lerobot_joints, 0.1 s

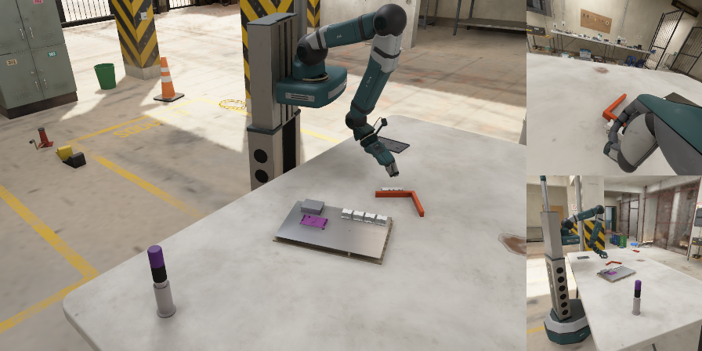R joints 21 61 141 -68 40, 415 -102 50, 37 28 -89, 61 -79 1, 0, tips 18 39 106, 19 51 108, 7 43 69. Torso joints 716. Base. Camera 674 -1522 815, -42 77 -48, 89 46 -4
{"j1.pos": 21.2, "j2.pos": 61.3, "j3.pos": 141.3, "j4.pos": -67.7, "j5.pos": 40.3, "grip.pos": 0, "thumb_x.pos": 17.5, "thumb_y.pos": 38.7, "thumb_z.pos": 106.4, "index_x.pos": 19.1, "index_y.pos": 51.4, "index_z.pos": 108.0, "middle_x.pos": 6.6, "middle_y.pos": 43.2, "middle_z.pos": 68.6, "t1.pos": 716.0, "forward.pos": 0.0, "left.pos": 0.0, "turn_left.pos": 0.0}

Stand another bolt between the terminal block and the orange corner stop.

{"j1.pos": 28.4, "j2.pos": 63.6, "j3.pos": 139.5, "j4.pos": -69.0, "j5.pos": 42.1, "grip.pos": 0, "thumb_x.pos": 18.0, "thumb_y.pos": 40.1, "thumb_z.pos": 105.5, "index_x.pos": 19.4, "index_y.pos": 48.8, "index_z.pos": 106.4, "middle_x.pos": 6.4, "middle_y.pos": 43.2, "middle_z.pos": 69.1, "t1.pos": 716.0, "forward.pos": 0.2, "left.pos": 0.0, "turn_left.pos": 0.0}
